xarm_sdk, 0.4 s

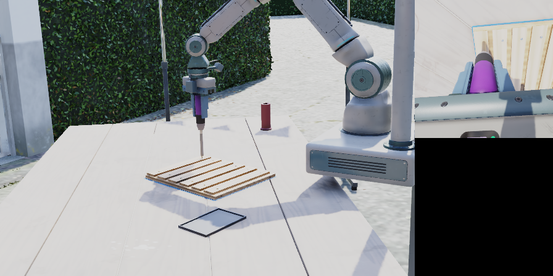R 576 126 171, 0 0 -100, -97 24 0, 31. Base. Camera -453 1706 574, 52 -82 -25, -85 -53 -4
arm.set_servo_cartesian([575.8, 126.0, 170.7, -179.8, 0.1, -103.9])
arm.set_gripper_position(236)
base.move(0.0, 0.0, 0.0)

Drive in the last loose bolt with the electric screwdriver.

arm.set_servo_cartesian([575.7, 126.0, 166.0, -180.0, 0.1, -103.8])
arm.set_gripper_position(10)
